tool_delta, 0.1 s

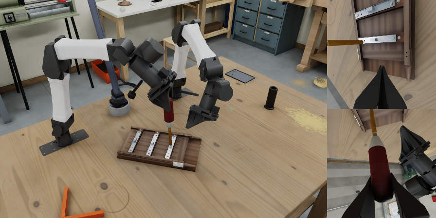R 9 542 788, 71 68 -17, 25 -2 97, 35. L 86 685 856, -34 84 -42, 46 54 71, 2. Camera 782, -1 58 82, 100 2 0

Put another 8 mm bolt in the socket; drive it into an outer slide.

R504492504500503496495 L499485526503505529498
